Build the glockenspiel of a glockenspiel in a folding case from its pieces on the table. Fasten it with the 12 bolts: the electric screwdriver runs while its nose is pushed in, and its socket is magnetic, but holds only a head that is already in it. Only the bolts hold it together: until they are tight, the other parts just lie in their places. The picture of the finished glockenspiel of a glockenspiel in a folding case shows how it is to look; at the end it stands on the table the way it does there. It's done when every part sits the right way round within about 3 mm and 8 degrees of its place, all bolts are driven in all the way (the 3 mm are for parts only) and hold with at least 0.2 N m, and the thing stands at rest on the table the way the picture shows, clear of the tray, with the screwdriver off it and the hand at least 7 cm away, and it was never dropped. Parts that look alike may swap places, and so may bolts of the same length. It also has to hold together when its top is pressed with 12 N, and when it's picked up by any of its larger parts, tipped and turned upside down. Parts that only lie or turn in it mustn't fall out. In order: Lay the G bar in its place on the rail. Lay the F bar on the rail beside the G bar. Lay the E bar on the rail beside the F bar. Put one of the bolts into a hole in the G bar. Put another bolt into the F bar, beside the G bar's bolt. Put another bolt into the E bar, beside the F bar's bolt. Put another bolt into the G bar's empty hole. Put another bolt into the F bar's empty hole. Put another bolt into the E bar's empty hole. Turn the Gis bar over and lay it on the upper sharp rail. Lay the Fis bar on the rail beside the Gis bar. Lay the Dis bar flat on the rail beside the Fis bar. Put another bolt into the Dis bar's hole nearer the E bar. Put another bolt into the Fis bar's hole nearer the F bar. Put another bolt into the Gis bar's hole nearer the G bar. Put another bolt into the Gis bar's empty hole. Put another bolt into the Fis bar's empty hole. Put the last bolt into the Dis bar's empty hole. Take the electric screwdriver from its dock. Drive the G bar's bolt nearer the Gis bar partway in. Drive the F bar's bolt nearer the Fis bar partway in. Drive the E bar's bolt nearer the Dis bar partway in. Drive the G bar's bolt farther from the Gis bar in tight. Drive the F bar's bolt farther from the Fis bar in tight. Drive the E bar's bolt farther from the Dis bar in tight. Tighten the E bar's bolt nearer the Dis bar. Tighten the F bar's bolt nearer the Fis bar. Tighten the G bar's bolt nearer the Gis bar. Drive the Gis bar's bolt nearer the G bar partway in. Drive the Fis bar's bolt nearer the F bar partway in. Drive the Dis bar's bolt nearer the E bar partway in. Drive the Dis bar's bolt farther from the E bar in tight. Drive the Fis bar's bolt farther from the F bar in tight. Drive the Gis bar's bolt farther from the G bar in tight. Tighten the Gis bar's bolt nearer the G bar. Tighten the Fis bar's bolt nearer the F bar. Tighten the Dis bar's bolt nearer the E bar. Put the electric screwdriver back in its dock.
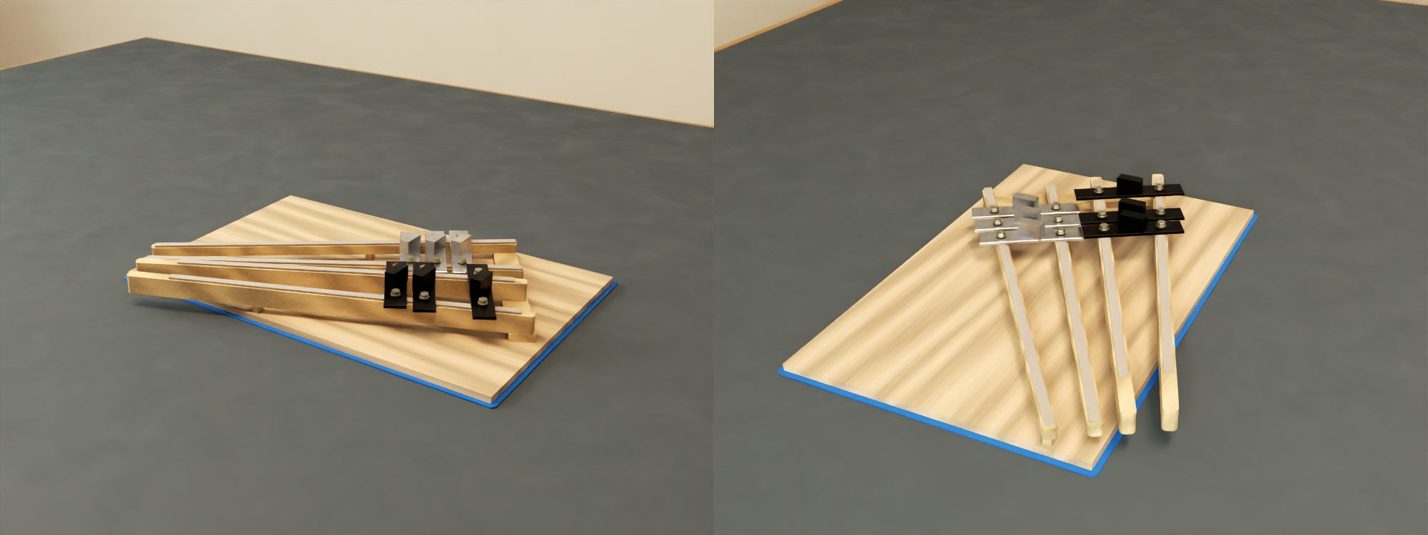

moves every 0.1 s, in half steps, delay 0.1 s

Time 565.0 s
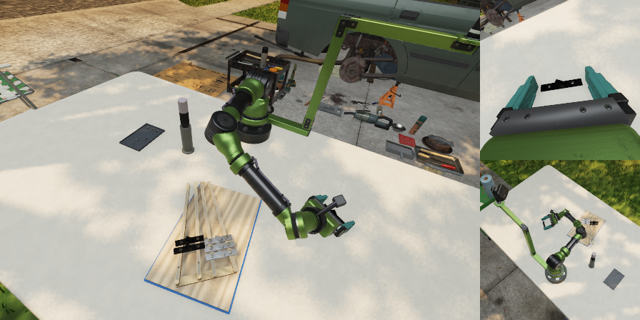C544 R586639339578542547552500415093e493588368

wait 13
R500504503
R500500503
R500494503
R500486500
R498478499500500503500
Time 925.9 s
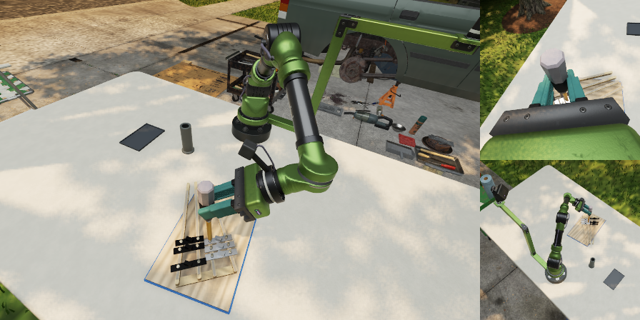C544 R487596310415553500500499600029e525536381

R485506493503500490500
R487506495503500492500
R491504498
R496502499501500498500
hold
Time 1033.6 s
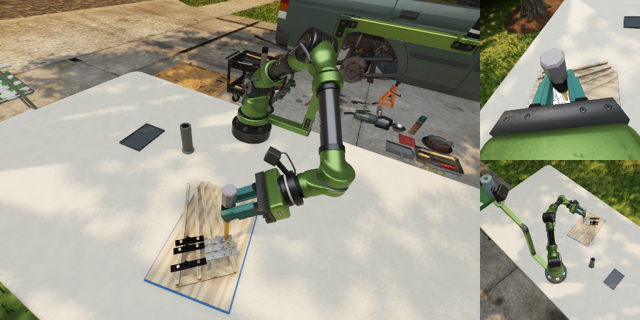C544 R499601313414551499499500600029e547539384

hold
hold
hold
hold
hold
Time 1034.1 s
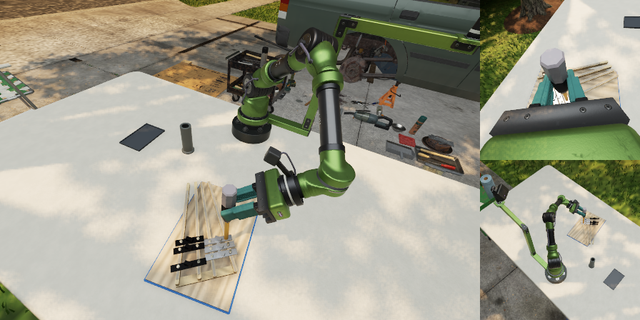C544 R499601313414551499499500600029e547539384

hold
hold
hold
hold
hold
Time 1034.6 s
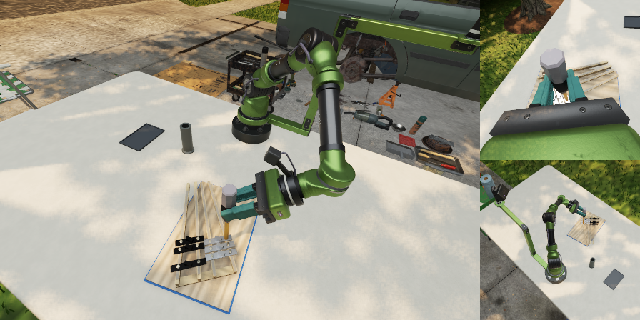C544 R499601313414551499499500600029e547539384

hold
hold
hold
hold
hold
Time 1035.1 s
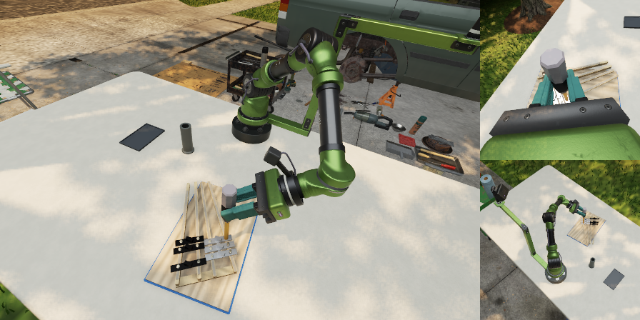C544 R499601313414551500499500600029e547539384

hold
hold
hold
hold
hold
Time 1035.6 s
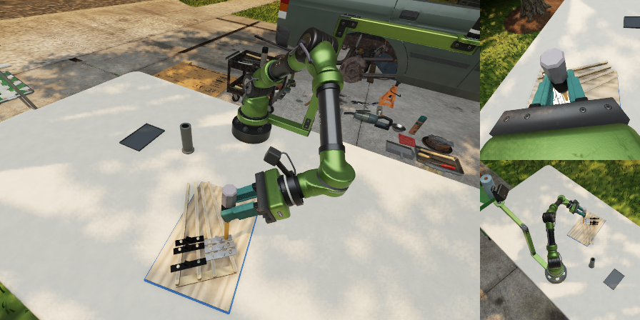C544 R499601313414551500499500600029e547539384

hold
hold
hold
hold
hold
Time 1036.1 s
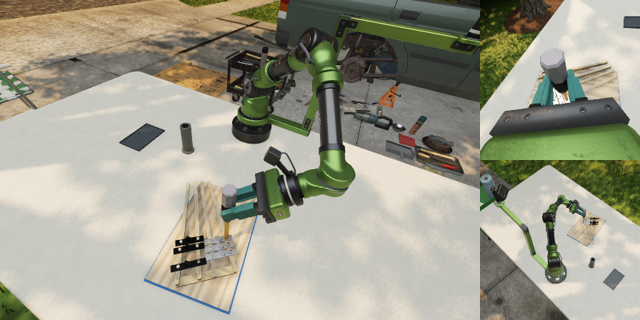C544 R499601313414551500499500600029e547539384

hold
hold
hold
hold
hold
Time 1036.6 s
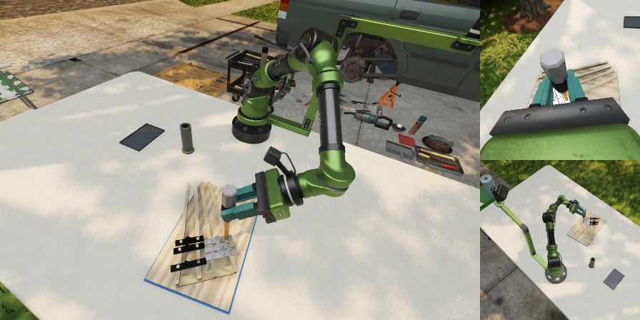C544 R499601313414551500499500600029e547539384

hold
hold
hold
hold
hold
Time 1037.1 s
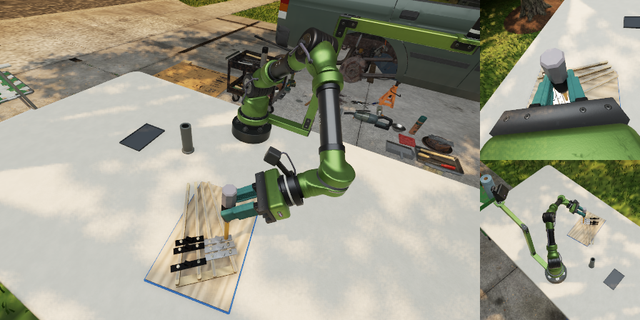C544 R499601313414551500499500600029e547539384

hold
hold
hold
hold
hold
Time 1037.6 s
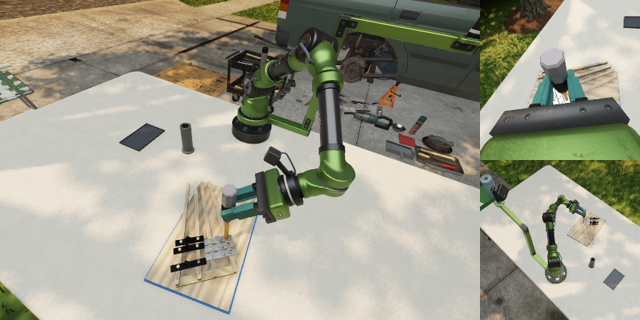C544 R499601313414551500499500600029e547539384

R499510502
R499506502
R499494502
R500482500
R503476500497502500500
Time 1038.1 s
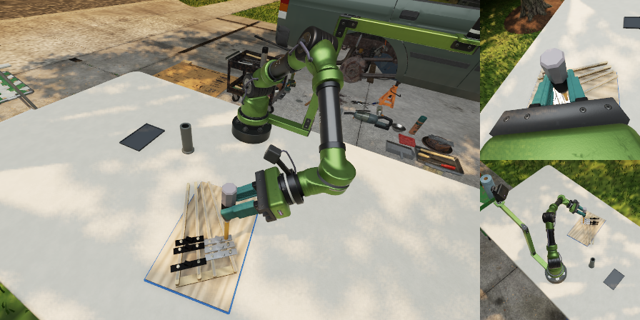C544 R498600314414551499499500600029e547538384

R506472499492500501500
R508484499489500501500
R508496496489500501500
R508504499490500503500
R506508499
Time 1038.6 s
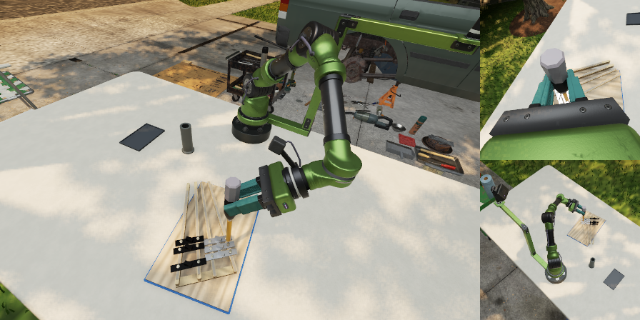C544 R500597313414550496500509600029e548536387

hold
hold
R500500500
hold
hold
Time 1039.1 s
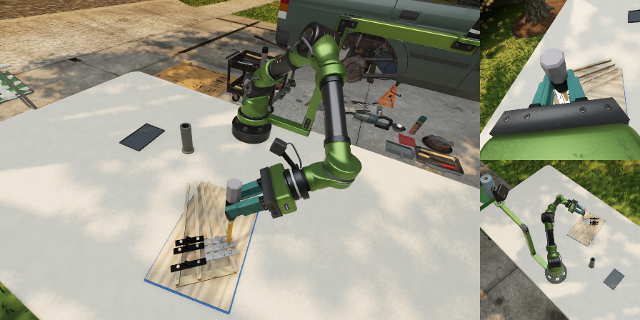C544 R501598313413549495500510600029e548536386

hold
hold
hold
hold
hold
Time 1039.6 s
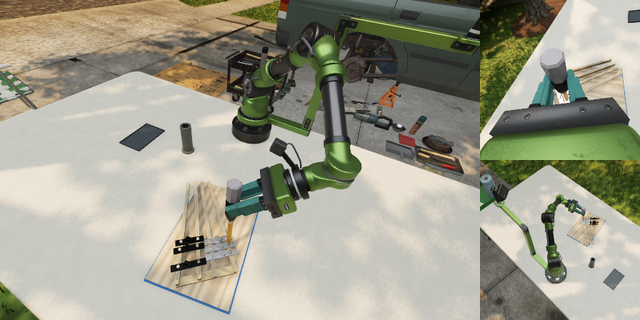C544 R501598313413549495500510600029e548537386

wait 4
R500500500
R500504500
R500506500
R500506500
R500508500
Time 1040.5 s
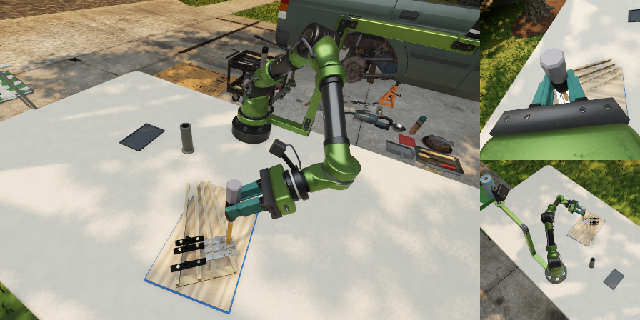C544 R501599313413549495500510600029e548537386

R500508500
R502512501500500500500
R502514501
hold
hold
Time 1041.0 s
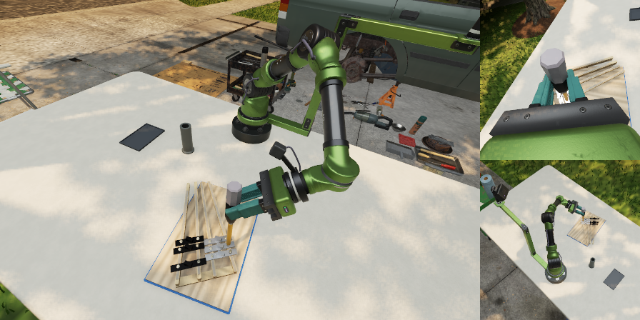C544 R501600313413549494500511599029e549537386

R500508503
hold
hold
hold
hold
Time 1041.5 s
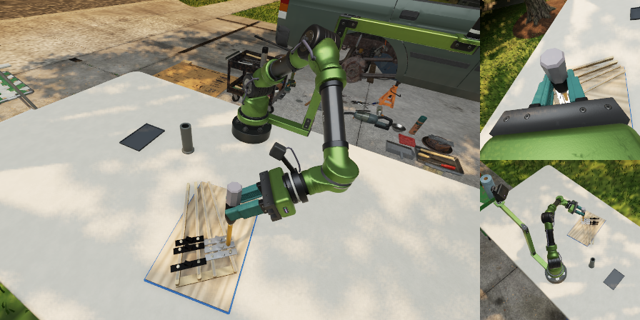C544 R501600313413549494499511599029e549537386

hold
hold
hold
hold
hold
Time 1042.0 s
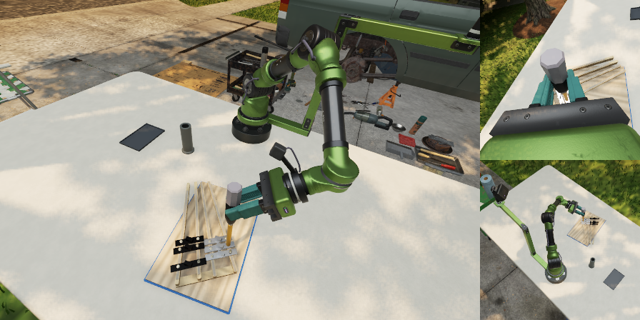C544 R501600313413549494499511599029e549538386

hold
hold
R498510496507500498500
R498512493510500497500
R496512489511502496500
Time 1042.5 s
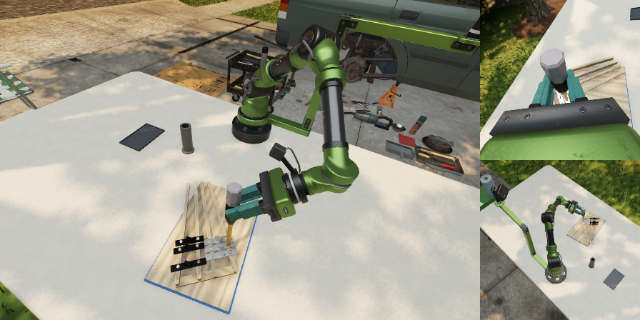C544 R501600312413549494499510600029e549538385

R499514489511500499500
R500514487511500499500
R500514490508500499500
hold
hold
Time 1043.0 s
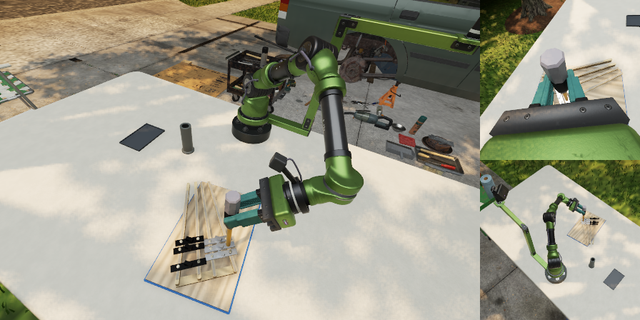C544 R500601309413550500500500600029e548543381

R497514500500500497500
hold
hold
R499514502
R499516502
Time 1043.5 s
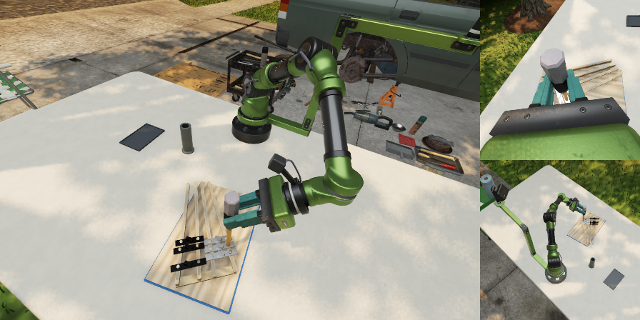C544 R500601309414551500500500600029e547543381

hold
hold
hold
hold
hold
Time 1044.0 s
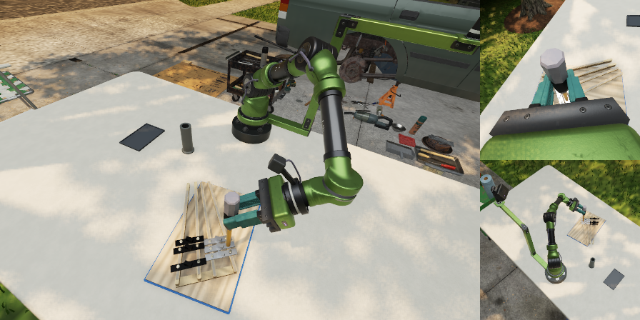C544 R500601309414551500499500600029e547543381

hold
hold
R499516502
hold
hold
